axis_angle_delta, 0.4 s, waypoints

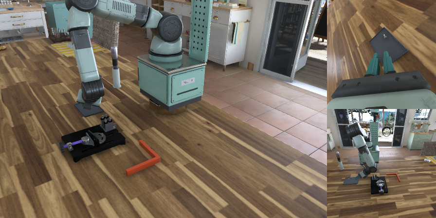R 361 -137 60, -12 -77 -63, -86 40 -33, 16. Camera 705 935 613, -51 -71 -47, -81 58 1

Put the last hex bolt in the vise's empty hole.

position: -4.0 -4.7 -0.8; rotation: 0.00 0.82 0.58 24.7
